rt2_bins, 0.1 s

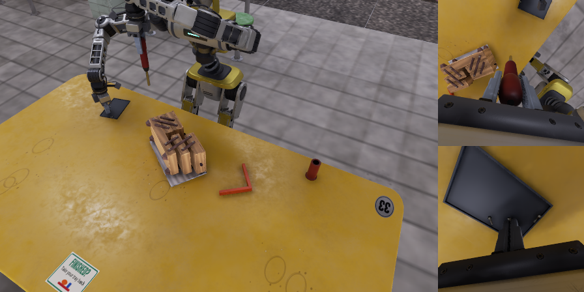R 377 -383 15, 0 0 -100, 48 88 0, 2. L 315 -126 397, 2 -2 -100, -94 -34 -1, 34. Base. Camera 1148 668 1008, -60 -32 -73, -47 88 0

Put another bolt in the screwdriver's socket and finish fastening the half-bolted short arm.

0 128 128 130 128 128 128 255 128 128 128 128 128 128 254 128 128 128
